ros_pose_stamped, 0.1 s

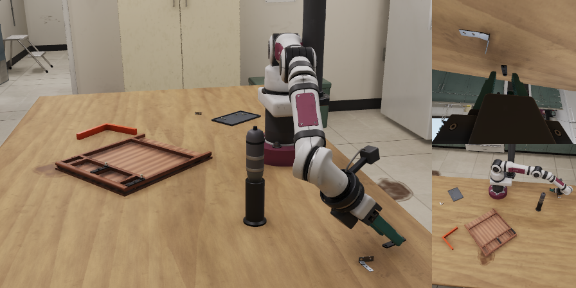R -63 502 785, -69 -20 -70, 27 -96 0, 32. Camera 360 1285 1254, -13 -94 -33, -99 14 -2
pose: {position: {x: -0.0628, y: 0.5021, z: 0.7849}, orientation: {x: 0.913, y: 0.126, z: -0.385, w: 0.056}}
gripper: {position: 0.0321}

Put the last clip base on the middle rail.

pose: {position: {x: -0.0639, y: 0.5030, z: 0.7789}, orientation: {x: 0.913, y: 0.126, z: -0.385, w: 0.055}}
gripper: {position: 0.0281}
